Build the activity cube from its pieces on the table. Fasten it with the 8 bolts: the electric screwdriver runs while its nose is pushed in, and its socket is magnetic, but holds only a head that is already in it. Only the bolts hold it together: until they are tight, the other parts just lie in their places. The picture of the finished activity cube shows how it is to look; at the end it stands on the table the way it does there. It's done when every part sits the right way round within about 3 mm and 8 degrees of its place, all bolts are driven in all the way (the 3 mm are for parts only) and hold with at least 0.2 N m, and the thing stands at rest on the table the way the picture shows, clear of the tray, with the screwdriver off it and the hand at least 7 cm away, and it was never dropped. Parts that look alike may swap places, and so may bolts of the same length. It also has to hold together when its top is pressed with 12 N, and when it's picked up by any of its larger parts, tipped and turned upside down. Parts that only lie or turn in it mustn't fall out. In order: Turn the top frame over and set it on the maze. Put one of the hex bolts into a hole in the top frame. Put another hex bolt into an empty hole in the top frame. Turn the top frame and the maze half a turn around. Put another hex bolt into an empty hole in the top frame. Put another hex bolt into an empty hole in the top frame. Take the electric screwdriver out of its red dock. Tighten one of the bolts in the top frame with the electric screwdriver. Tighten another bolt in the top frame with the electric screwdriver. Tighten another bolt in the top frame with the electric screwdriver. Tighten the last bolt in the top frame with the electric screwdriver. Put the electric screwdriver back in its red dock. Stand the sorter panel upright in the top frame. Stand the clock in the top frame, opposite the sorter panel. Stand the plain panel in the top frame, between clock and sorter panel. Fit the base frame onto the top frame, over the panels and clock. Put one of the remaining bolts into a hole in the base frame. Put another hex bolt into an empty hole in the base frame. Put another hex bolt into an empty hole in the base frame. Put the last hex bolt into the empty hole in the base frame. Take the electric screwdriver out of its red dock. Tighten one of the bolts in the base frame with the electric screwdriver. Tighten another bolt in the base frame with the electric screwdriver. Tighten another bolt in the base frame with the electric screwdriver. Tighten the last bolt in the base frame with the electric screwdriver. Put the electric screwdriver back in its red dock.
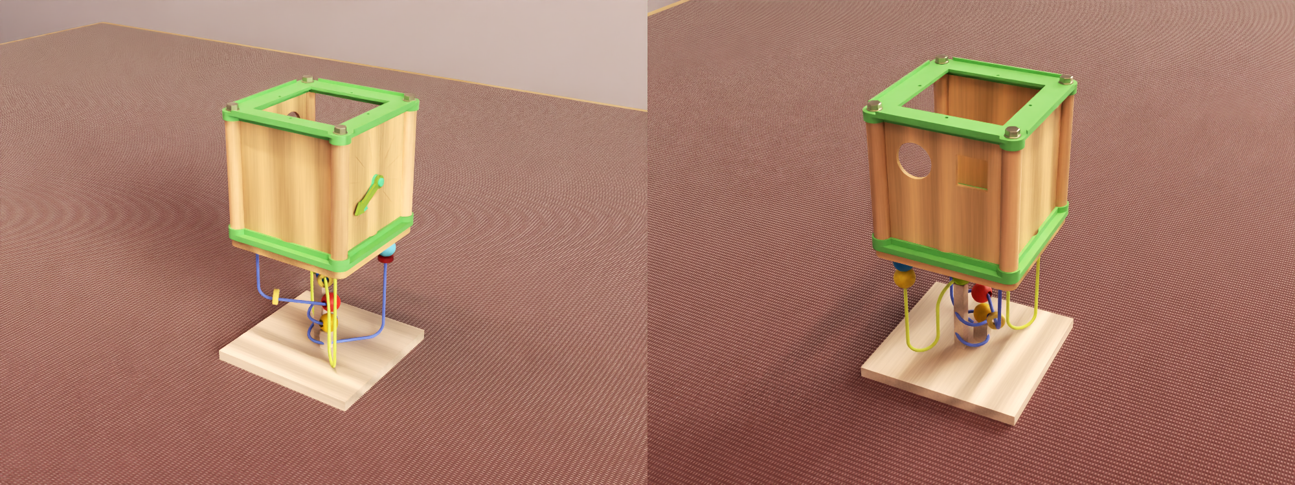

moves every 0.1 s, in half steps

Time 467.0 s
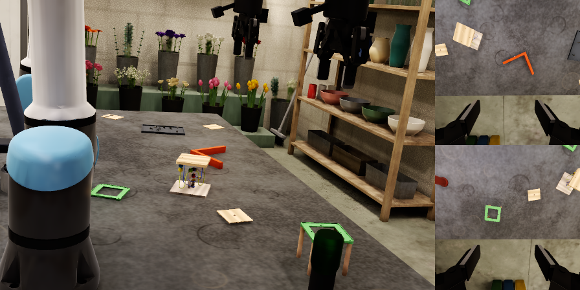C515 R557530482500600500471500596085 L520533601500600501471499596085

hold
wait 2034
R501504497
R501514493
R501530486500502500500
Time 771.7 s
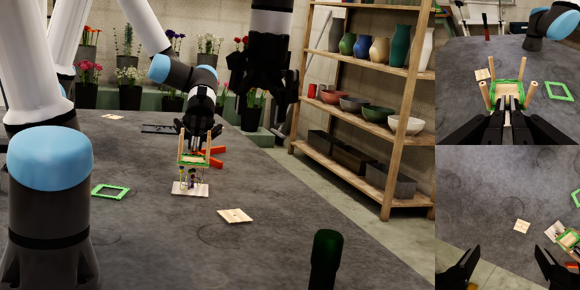C515 R526551489500600500427500569085 L495585554499545411400497500006

hold
hold
hold
hold
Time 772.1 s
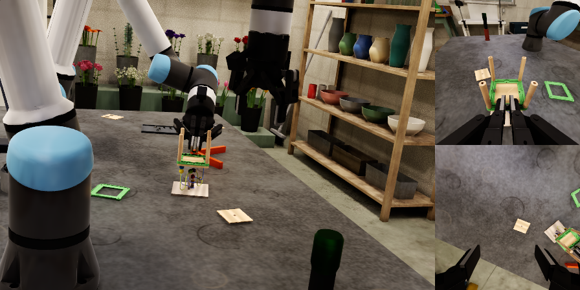C515 R526551489500600500427500569085 L495585554499545411400497500006

hold
hold
hold
hold
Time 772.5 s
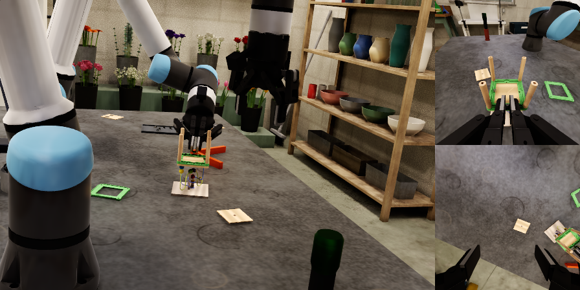C515 R526551489500600500427500569085 L495585554499545411400497500006

hold
hold
hold
hold
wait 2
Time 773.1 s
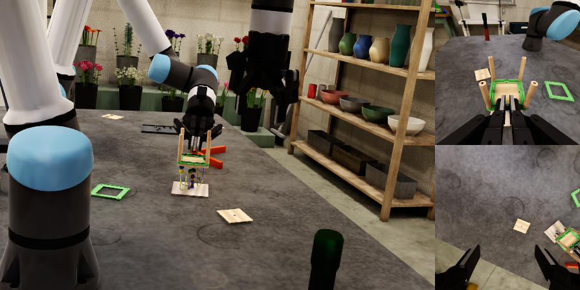C515 R526551489500600500427500569085 L495585554499545411400497500006

hold
hold
L502500499
L500498496
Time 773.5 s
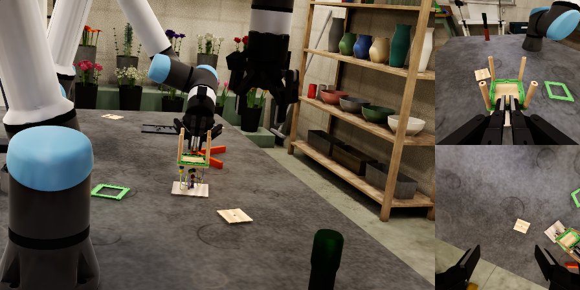C515 R526551489500600500427500569085 L496585554498546411400497500006

L500498491
L501498490
L502500492
hold
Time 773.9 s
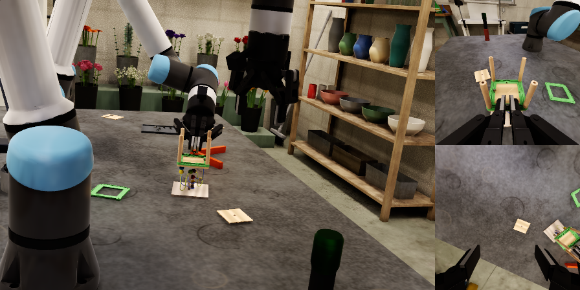C515 R526551489500600500427500569085 L496585552498546411400497500006

hold
hold
hold
hold
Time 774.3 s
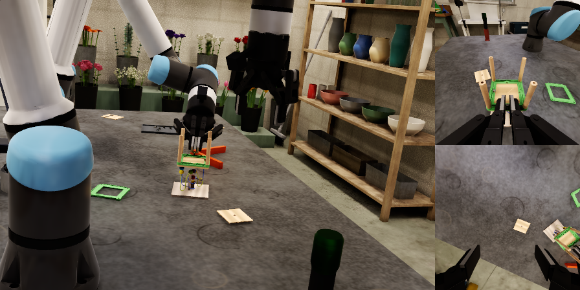C515 R526551489500600500427500569085 L496585552499546411400497500006

hold
hold
hold
hold
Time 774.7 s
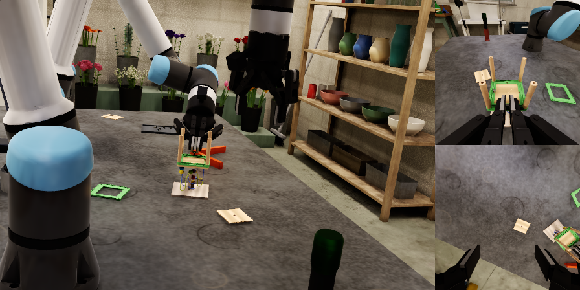C515 R526551489500600500427500569085 L496585552499546411400497500006

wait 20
L499500498
L500500496500498500500
L500500496501496497500
L499502494500496496500
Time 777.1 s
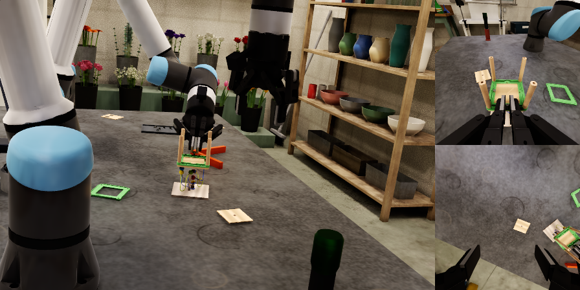C515 R526551489500600500427500569085 L496585552499546411400497499006

L501502493499496498500
L502502495500496500500
hold
hold
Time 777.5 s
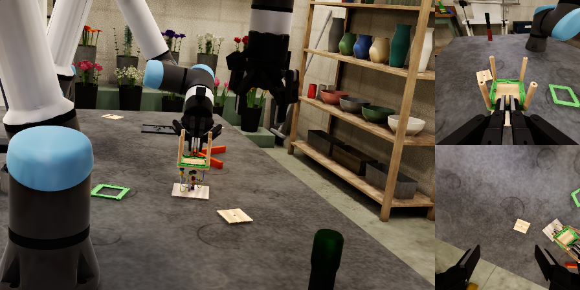C515 R526551489500600500427500569085 L496585550503546411400499496006

hold
hold
hold
hold
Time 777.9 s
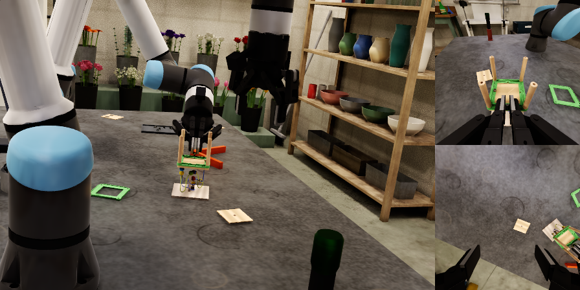C515 R526551489500600500427500569085 L496585550503546411400499496006

hold
L500502500499498498500
hold
L500504500502498499500
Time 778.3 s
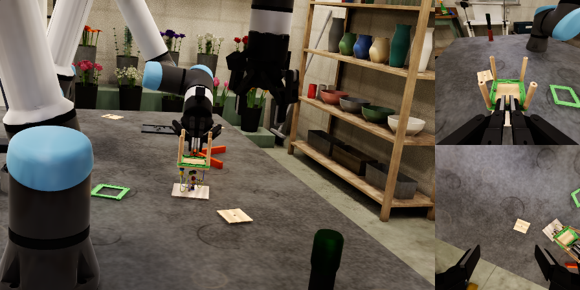C515 R526551489500600500427500569085 L496585551504546411400500496006

hold
hold
L499504498
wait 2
L499502498
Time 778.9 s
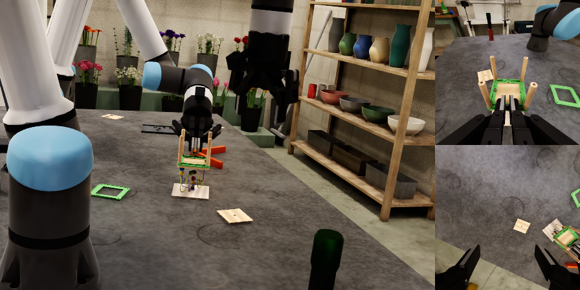C515 R526551489500600500427500569085 L496585550504546411400500495006

L500502496
hold
hold
hold
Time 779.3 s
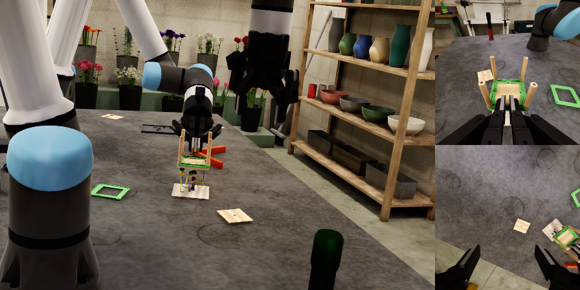C515 R526551489500600500427500569085 L496585550504547412400500495006

hold
L498504496
hold
L499504498
hold
L499502498
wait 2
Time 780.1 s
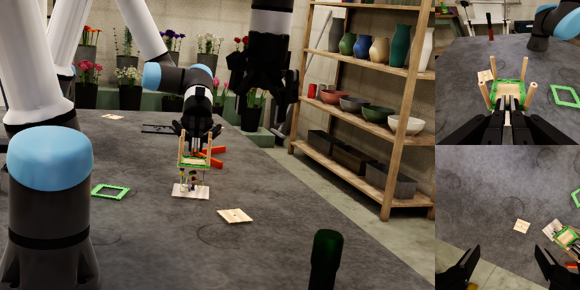C515 R526551489500600500427500569085 L496585550504546412400500495006

hold
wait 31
L499500498
L499500494
L500498491
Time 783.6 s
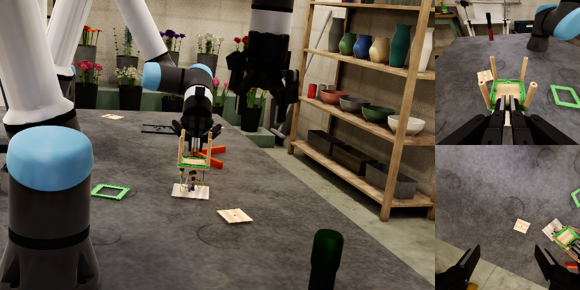C515 R526551489500600500427500569085 L496585550504547412400500495006

L501498493
L502500495
hold
hold
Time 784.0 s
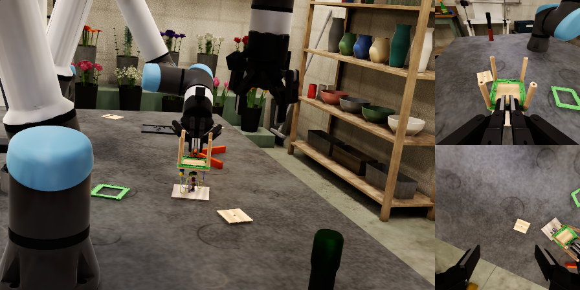C515 R526551489500600500427500569085 L496585548504547412400500495006

L499500498
hold
hold
L500500500
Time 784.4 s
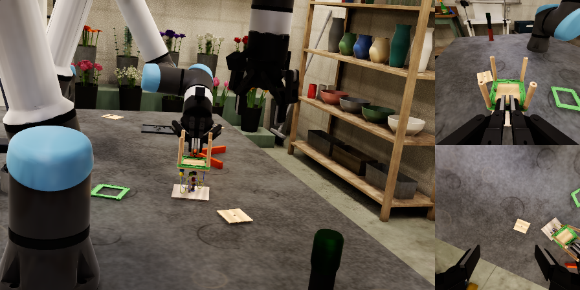C515 R526551489500600500427500569085 L496585548504547412400500495006

hold
hold
hold
hold
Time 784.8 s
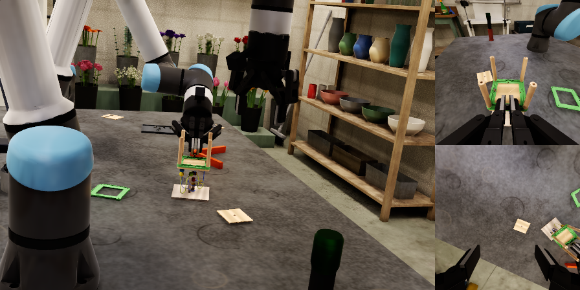C515 R526551489500600500427500569085 L496585548504546412400500495006

hold
hold
hold
hold
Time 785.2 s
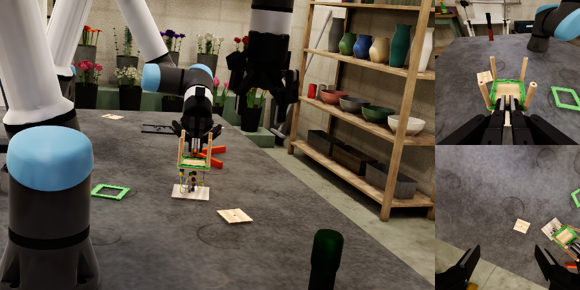C515 R526551489500600500427500569085 L496585548504547412400500495006

hold
hold
hold
hold
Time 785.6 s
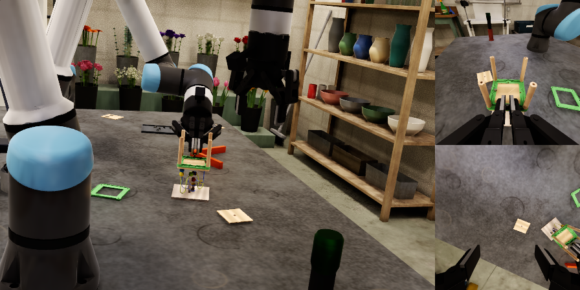C515 R526551489500600500427500569085 L496585548504547412400500495006

hold
hold
hold
hold
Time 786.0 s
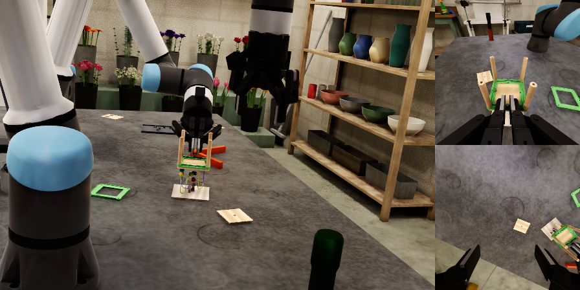C515 R526551489500600500427500569085 L496585548504547412400500495006

hold
hold
hold
hold
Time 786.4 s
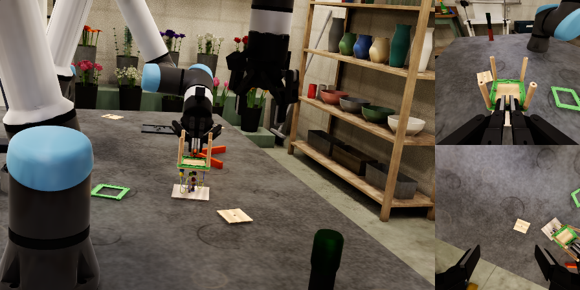C515 R526551489500600500427500569085 L496585548504546412400500495006

hold
hold
hold
hold
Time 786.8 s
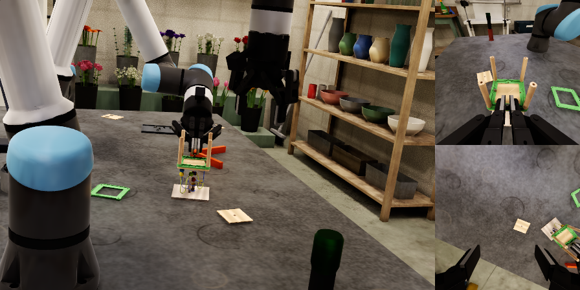C515 R526551489500600500427500569085 L496585548504547412400500495006

hold
L501502497
L501502493
L500502491
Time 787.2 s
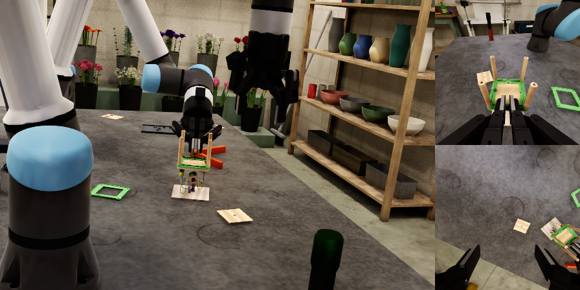C515 R526551489500600500427500569085 L496585548504547412400500495006

L500502491
hold
hold
hold
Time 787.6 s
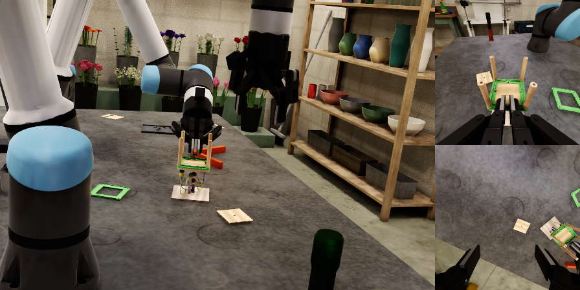C515 R526551489500600500427500569085 L496585547504547412400500495006

hold
hold
hold
hold
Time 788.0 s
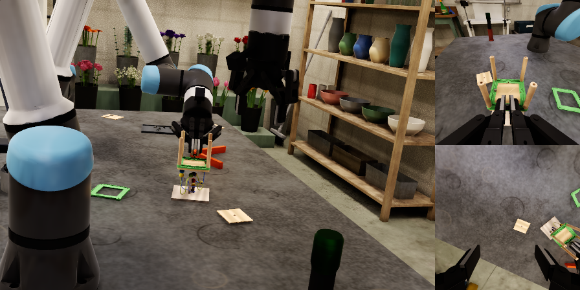C515 R526551489500600500427500569085 L496585547504546412400500495006

L501502497500498500500
L500504496499496498500
hold
L500500500500500500500
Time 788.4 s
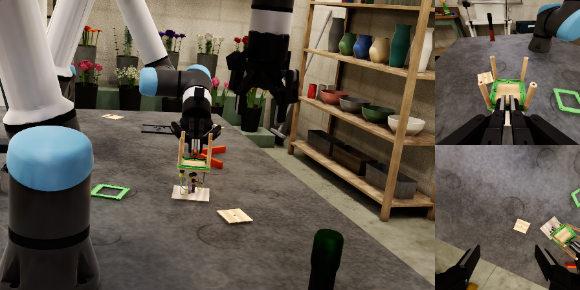C515 R526551489500600500427500569085 L496585546506546412400501493006

hold
hold
hold
hold
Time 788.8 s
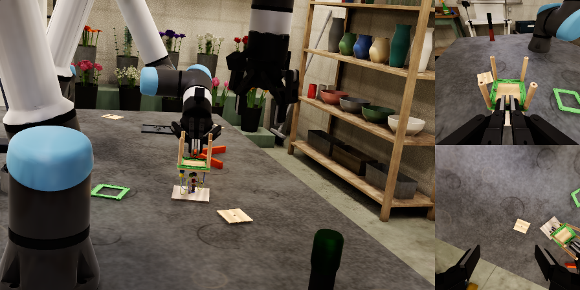C515 R526551489500600500427500569085 L496585546506546412400500494006

hold
hold
hold
hold
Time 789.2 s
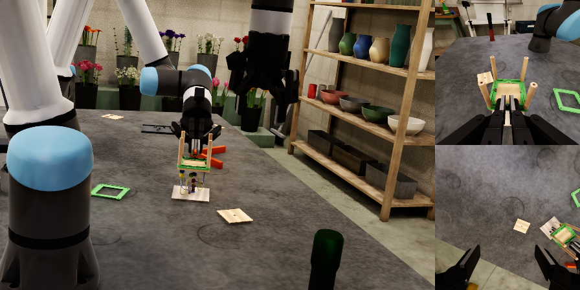C515 R526551489500600500427500569085 L496585546506546412400500494006

hold
hold
hold
hold
